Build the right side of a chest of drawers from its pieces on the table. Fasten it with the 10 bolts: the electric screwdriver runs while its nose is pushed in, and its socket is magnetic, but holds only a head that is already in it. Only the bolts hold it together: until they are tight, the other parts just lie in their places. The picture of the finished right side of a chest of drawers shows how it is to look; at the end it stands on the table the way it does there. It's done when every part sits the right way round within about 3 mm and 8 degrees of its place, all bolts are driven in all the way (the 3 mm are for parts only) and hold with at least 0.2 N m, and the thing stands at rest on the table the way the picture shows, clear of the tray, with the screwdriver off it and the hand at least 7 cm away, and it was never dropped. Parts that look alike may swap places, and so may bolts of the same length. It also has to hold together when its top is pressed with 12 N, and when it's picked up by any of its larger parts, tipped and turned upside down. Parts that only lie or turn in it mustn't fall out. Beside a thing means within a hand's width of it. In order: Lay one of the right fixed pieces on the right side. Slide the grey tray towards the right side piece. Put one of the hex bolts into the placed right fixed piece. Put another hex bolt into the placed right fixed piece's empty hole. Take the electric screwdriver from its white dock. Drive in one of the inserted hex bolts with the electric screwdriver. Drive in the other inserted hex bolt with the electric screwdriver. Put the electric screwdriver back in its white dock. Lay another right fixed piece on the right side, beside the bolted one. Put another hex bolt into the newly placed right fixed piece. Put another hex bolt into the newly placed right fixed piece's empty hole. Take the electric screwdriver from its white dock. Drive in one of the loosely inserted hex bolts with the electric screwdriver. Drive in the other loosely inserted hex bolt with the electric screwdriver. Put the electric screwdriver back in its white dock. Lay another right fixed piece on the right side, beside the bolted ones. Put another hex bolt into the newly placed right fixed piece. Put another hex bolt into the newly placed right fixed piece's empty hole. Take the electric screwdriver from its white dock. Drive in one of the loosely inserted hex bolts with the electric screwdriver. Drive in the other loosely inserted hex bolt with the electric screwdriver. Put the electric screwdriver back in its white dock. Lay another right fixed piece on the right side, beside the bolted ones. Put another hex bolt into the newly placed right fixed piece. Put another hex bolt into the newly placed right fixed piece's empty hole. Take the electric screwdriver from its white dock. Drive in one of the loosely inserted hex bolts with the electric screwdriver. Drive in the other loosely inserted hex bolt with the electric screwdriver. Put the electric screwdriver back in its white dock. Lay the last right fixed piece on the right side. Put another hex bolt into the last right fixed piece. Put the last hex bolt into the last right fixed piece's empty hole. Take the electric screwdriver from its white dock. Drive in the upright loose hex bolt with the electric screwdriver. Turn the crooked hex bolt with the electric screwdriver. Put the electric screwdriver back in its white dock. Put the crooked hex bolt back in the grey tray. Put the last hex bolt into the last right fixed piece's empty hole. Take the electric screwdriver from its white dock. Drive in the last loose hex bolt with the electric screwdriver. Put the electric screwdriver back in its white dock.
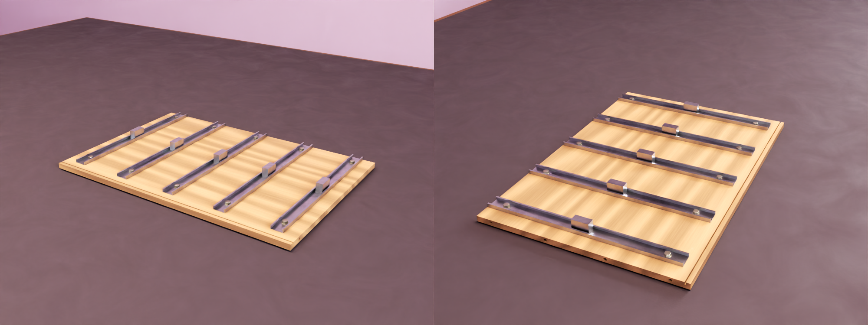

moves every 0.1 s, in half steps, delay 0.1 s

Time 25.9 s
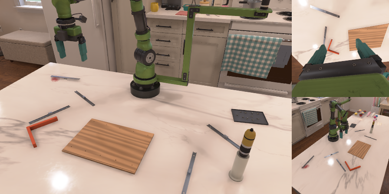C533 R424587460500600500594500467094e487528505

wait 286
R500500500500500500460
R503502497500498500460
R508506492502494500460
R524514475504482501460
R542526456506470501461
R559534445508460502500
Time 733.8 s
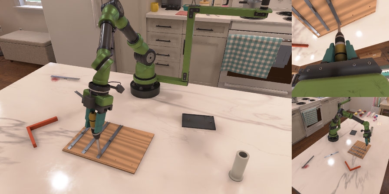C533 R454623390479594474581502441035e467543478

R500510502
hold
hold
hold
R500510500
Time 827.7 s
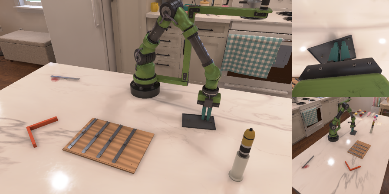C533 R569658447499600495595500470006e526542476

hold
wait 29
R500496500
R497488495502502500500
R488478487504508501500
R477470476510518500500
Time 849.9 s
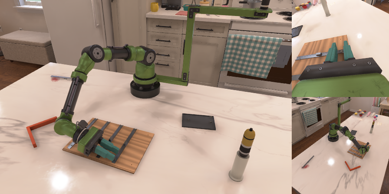C533 R472650385588533465463502407023e445583462

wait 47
R502498500498498502500
R503494503
R515488507492490507500
R531484515484478515500
R550484523476464523500
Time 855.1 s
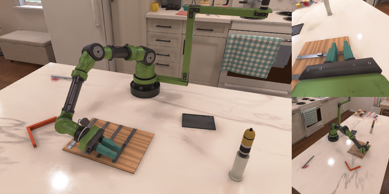C533 R474648386588535469468496405023e445581462

R563488528469454530500
R571494530464446531488
R572498534461444530500
R570500536461442526500
R566500537462440524500
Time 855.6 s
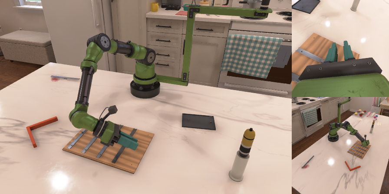C533 R490646394586551492512466407023e453571460

R561500538460440522500
R557502537461440518500
R555504539464438517500
R555504539464438517500
R553502538464438515500
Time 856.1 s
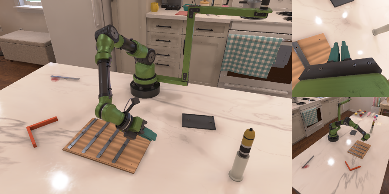C533 R508647405569570518568445452011e462563459

R551502540465436511500
R548502541465434509500
R547506539465434509500e526480504
R545506539468434507500
R545506539470434506500
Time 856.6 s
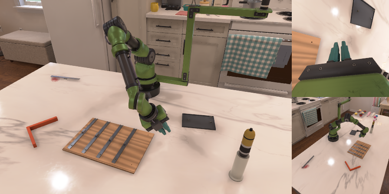C533 R522648416547584527583447520011e470556460

R543504538470432506500
R542502540471432504500
R540500540472432504500
R538500539475432503500
R538500539475430503500
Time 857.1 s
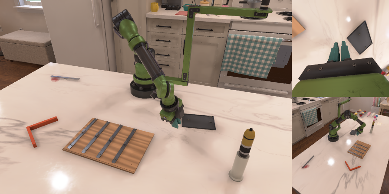C533 R533649426525593526552464578011e479550461

R536500541475430503500
R532500540477430503500
R531500537479430502500
R533500538479428502500
R534500540481428502500e525488509
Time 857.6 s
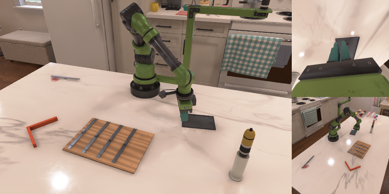C533 R542649437509598516490485598011e487545465

R533500538481430504500
R529502537481432504500
R524508532485440503500
R518516522489456502500
R512518513494472501500
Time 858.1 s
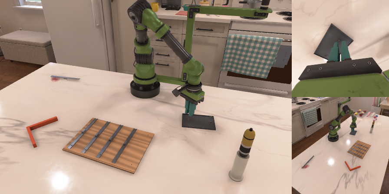C533 R550650446500600502435499576011e494542468

R505514507
R502508502500498500500
hold
hold
hold
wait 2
